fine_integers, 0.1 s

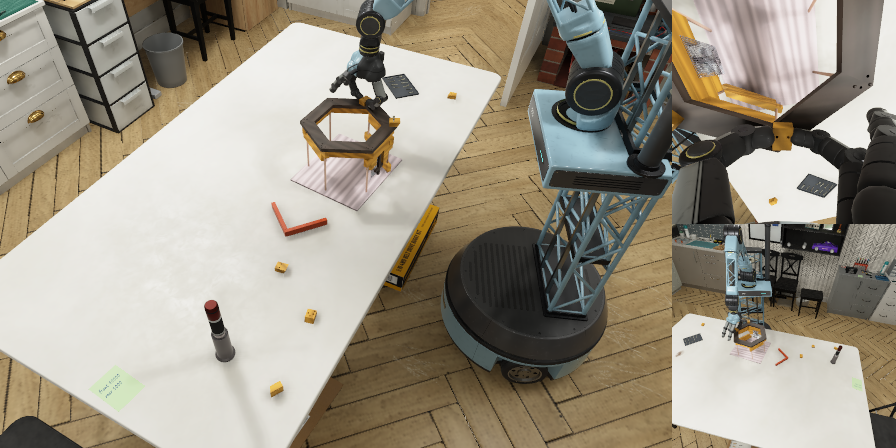R 676 -108 196, 4 -3 -100, 78 -63 5, 17, tips 0 -23 158, 30 111 167, 0 17 160, -30 111 167. Base. Camera 581 1306 1154, 9 -67 -73, -99 -13 0
67588,-10769,19575,27930,13329,345,1654,0,-2286,15771,3034,11130,16727,0,1697,15995,-3034,11086,16736,0,0,0

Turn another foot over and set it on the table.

67550,-10823,19651,27926,13328,349,155,0,-2129,15735,3034,11094,16756,0,1373,15856,-3034,11124,16742,0,-3,0
